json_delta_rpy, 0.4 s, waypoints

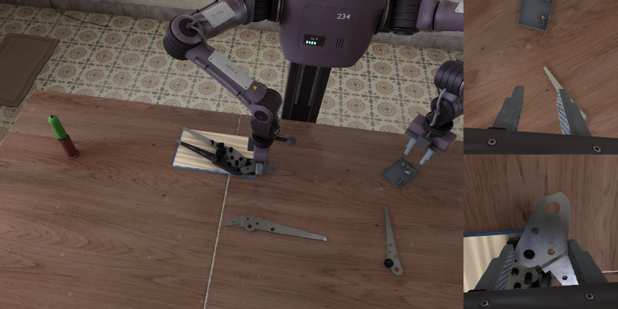R 405 -152 92, 0 0 -100, 100 0 0, 62. L 425 292 254, 0 0 -100, 59 81 0, 38. Base. Camera 1149 -153 1170, -58 -7 -81, -14 99 1

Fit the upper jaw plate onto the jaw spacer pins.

{"right": {"position": {"x": -8.6, "y": -15.3, "z": 10.6}, "rotation": {"roll": 0.0, "pitch": -0.3, "yaw": 28.1}, "grip": 0.47}, "left": {"position": {"x": -0.1, "y": 0.0, "z": 0.1}, "rotation": {"roll": -0.1, "pitch": 0.0, "yaw": 0.0}}, "base": {"forward": 0.0, "left": -0.2, "turn_left": 0.0}}
